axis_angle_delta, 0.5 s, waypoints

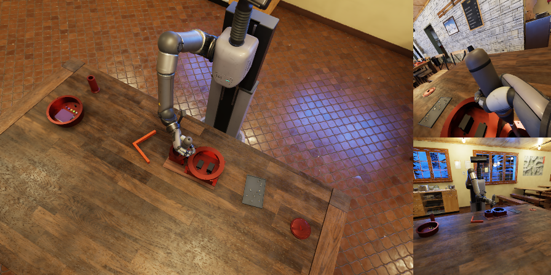R 479 44 169, -18 89 -42, 98 15 -10, 0, tips 14 40 101, 17 47 104, 3 48 104, -10 44 101. Base. Camera 975 259 1168, -50 -17 -85, -47 88 10

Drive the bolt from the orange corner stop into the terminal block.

position: -0.1 -0.3 -0.4; rotation: -0.93 -0.36 -0.06 0.3; thumb: 0.4 0.6 -0.2; index: 0.0 -0.8 -0.4; middle: 0.0 0.0 0.0; ring: 0.0 -0.1 0.1
base: 0.0 0.0 0.0
